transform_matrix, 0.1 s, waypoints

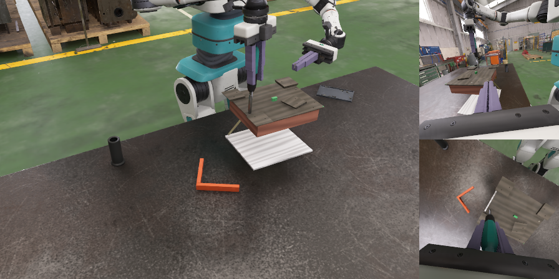R 483 -318 311, 8 1 -100, -7 100 1, 27. L 399 11 214, 0 -99 -14, -100 0 0, 2. Base. Camera 1111 -1067 802, -60 54 -59, 67 74 0
right matrix: -0.995 -0.065 0.078 0.483 -0.065 0.998 0.012 -0.318 -0.079 0.007 -0.997 0.311; gripper: 0.027
left matrix: 0.001 -1.000 -0.003 0.399 -0.136 0.003 -0.991 0.011 0.991 0.002 -0.136 0.214; gripper: 0.002
base: 0.000 0.000 0.000

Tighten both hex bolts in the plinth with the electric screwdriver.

right matrix: -0.994 -0.067 0.082 0.484 -0.066 0.998 0.005 -0.317 -0.082 -0.001 -0.997 0.312; gripper: 0.000
left matrix: 0.006 -1.000 -0.005 0.399 -0.142 0.004 -0.990 0.012 0.990 0.007 -0.142 0.214; gripper: 0.000
